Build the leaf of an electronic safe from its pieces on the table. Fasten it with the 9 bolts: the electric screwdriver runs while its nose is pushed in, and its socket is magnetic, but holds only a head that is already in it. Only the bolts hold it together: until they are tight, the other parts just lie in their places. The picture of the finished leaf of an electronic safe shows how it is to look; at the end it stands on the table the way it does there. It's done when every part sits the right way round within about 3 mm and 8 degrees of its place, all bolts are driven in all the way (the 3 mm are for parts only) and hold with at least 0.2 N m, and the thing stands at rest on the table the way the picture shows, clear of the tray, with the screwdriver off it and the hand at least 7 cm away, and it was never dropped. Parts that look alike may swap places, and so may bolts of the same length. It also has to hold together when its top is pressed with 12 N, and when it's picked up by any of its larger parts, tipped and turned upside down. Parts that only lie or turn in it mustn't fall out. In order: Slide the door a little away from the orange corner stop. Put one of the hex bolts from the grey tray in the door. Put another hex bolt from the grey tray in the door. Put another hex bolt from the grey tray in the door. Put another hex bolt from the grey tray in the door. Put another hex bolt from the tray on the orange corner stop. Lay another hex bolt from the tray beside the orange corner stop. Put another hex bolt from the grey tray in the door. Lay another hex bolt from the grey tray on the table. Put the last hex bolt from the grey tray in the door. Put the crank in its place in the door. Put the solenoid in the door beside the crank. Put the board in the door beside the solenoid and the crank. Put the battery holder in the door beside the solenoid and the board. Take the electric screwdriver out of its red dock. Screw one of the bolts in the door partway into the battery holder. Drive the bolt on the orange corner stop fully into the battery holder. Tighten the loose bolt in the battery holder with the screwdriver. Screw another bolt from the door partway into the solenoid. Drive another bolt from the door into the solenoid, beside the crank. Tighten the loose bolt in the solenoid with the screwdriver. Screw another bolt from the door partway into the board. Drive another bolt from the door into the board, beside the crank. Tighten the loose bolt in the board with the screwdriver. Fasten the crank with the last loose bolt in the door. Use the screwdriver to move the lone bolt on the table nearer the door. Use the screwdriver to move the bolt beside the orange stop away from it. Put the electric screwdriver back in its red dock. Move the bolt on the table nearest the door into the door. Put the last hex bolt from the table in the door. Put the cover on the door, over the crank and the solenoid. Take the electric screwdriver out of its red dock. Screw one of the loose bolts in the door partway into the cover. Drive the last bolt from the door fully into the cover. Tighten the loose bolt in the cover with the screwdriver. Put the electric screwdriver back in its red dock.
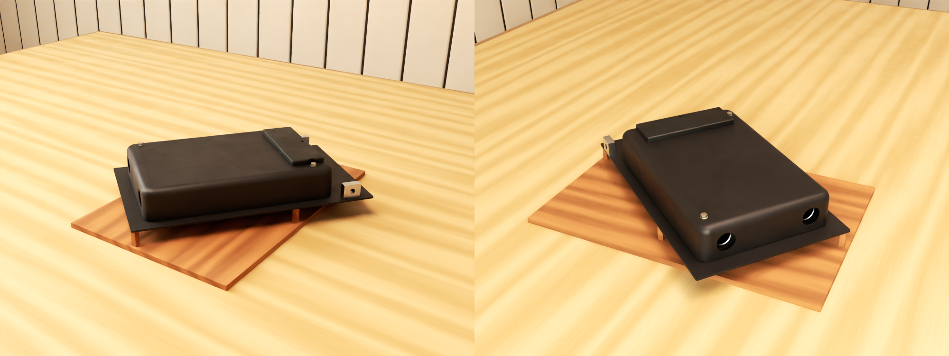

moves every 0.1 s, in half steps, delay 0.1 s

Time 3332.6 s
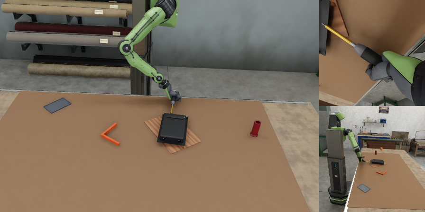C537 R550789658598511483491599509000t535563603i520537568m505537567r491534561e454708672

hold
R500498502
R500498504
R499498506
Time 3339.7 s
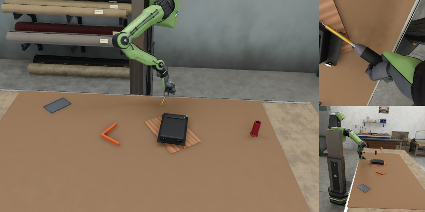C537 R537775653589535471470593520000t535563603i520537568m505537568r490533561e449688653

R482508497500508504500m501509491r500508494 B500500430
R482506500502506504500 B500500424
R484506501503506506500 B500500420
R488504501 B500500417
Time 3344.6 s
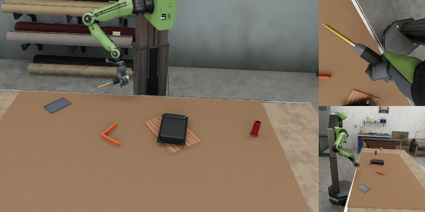C537 R452772660541532415495594533000t535563603i520538568m505537567r491534562e391688728

hold
hold
hold
hold
hold
hold
hold
Rm500510492
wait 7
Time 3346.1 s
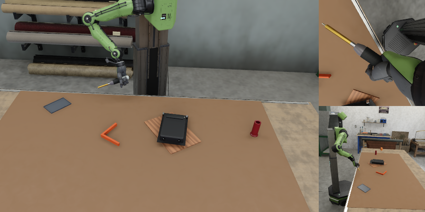C537 R452772660541532415495594533000t535563603i520538568m506537567r491534562e391688728

hold
hold
hold
hold
hold
hold
hold
Rm500509491
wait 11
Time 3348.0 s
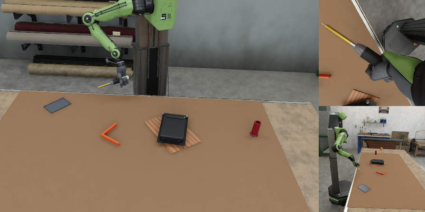C537 R452772660541532415495594533000t535563603i520538568m506537567r491534562e391688728

R501498486498504500500
R498498462494512496500
R499498438490520490500
R501498424487526485500
R506496414485530483500m500510492
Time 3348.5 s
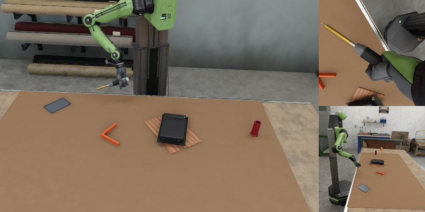C537 R451772653536526410501596529000t535563603i520538568m506537567r491534562e393692728

R508492410485530483500
R510490408485530481500
R510490408487530477500
R510488410487528475500
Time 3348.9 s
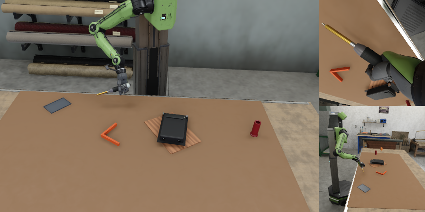C537 R452770632516510402521597513000t535563603i520538568m506537567r491534562e404710727

R510482412489526475500
R516476415489526473500
R522474417489524471500
R528474419489522471500
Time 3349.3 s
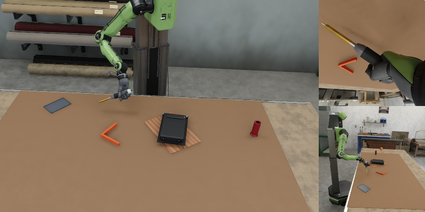C537 R454767616500500400538592500000t535563603i520538568m506537567r491534562e411718721

R532472419491522470500
R536470418491520468500
R540468418491518468500
R544466418491516468500
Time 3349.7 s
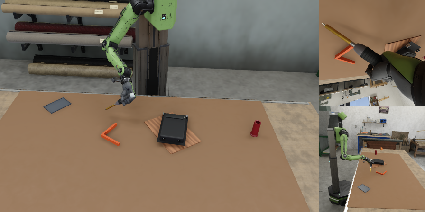C537 R459761598484495402557581486000t535563603i520538568m506537567r491534562e424728712

R550462420492516466500
R556458422494514464500
R559452427494512464500
R565446431494510466500
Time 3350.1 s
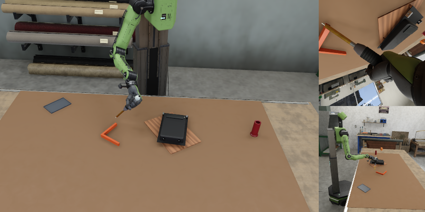C537 R470753578470494405574561473000t535563603i520538568m506537567r491534562e443733695

R571440437494506466500m500509491
R573436443495504468500
R573434443495504468500
R573432445495502470500
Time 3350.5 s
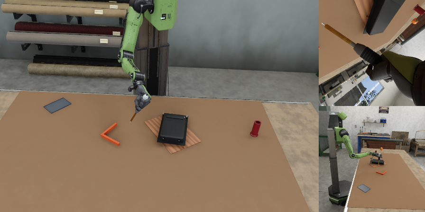C537 R482742566465497407584542467000t535563603i520538568m506537567r491534562e454733686

R574428451495502470500r500508493
R576424457495500470500
R576426463495498470500
R572452465497496472500
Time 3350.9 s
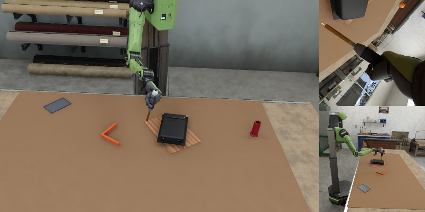C537 R497727555463501407591522464000t535563603i520538568m506537567r491534561e467729675

R566494467497496476500
R547534476499496484500
R522558491i500507490m499510492
R504560502
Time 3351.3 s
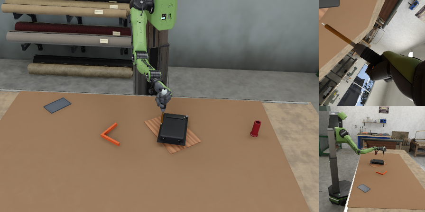C537 R509724547466505406594505466000t535563603i520538568m506537567r491534561e477724669

R500552510r499508493
R502534508
R504516506502500498500i501507490
hold
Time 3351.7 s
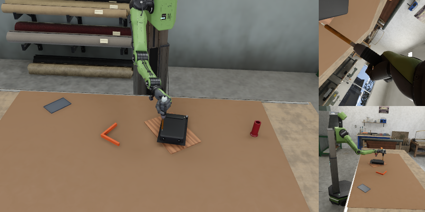C537 R509735548467505406594505467000t535564603i520538568m505537567r491534561e478725670

hold
R500500502
Rm500510491
hold
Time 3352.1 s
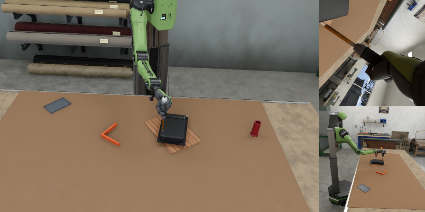C537 R510736548467505406594504467000t535563603i520538568m505537567r491534561e478725670

hold
hold
hold
Rm501510492
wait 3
Ri501507490
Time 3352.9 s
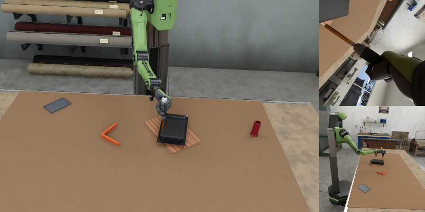C537 R510736548467506406594504467000t535563603i520538568m506537567r491534561e478725670

hold
Rm499510491
hold
hold
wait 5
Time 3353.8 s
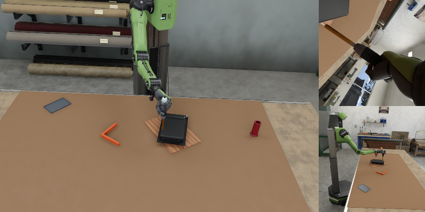C537 R510736548467505406594504467000t535563603i520538568m505537567r491534561e478725670

hold
hold
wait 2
Rm500510492
Rr499508493
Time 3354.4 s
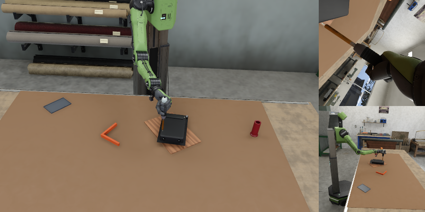C537 R510736548467506406594504467000t535563603i520538568m505537567r491534561e478725670

hold
hold
hold
hold
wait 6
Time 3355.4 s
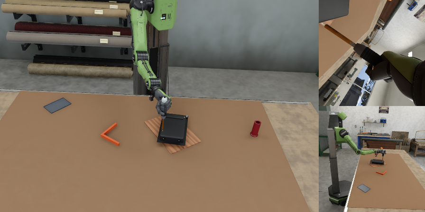C537 R510736548467506406594504467000t535563603i520538568m505537567r491534561e478725670

hold
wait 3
Rm501509491
hold
hold
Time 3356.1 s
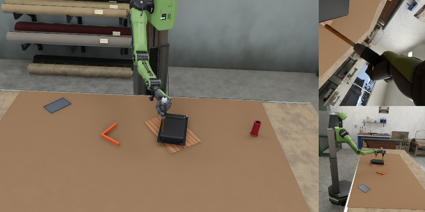C537 R510736548467506406594504467000t535563603i520538568m506537567r491534561e478725670

hold
hold
Rm500510492
hold
Rm499510492
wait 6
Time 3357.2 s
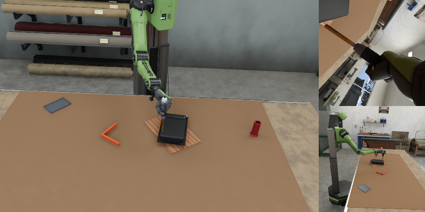C537 R510736548467506406594504467000t535563603i520538568m505537567r491534561e478725670

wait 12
Rm500509491
hold
hold
hold
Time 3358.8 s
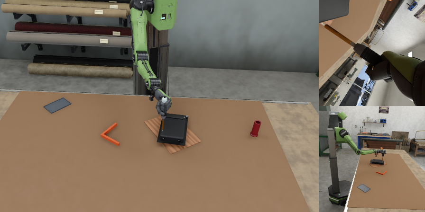C537 R510736548467506406594504467000t535563603i520537568m505537567r491534561e478725670

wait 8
Rm501510492
hold
hold
Rm500510492r500508493
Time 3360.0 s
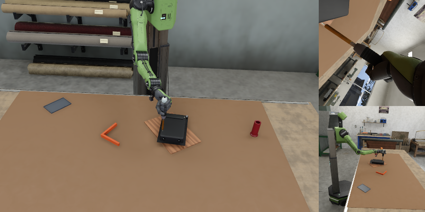C537 R510736548467506406594504467000t535563603i520538568m506537567r491534561e478725670

hold
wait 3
Rm499510492
Rr499508493
hold
